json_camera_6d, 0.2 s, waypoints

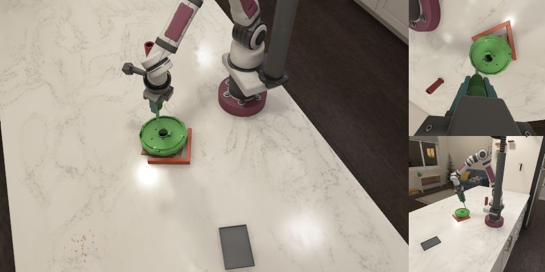R -137 -93 1049, -12 30 95, -47 82 -32, 30. Camera 943, -1 -61 -80
{"arm": {"position": [-0.137, -0.093, 1.049], "rotation": [0.874, 0.483, -0.043, -0.471, 0.823, -0.317], "gripper": 0.030}}

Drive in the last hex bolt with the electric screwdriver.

{"arm": {"position": [-0.187, -0.175, 1.074], "rotation": [0.720, 0.644, -0.257, -0.694, 0.667, -0.273], "gripper": 0.000}}
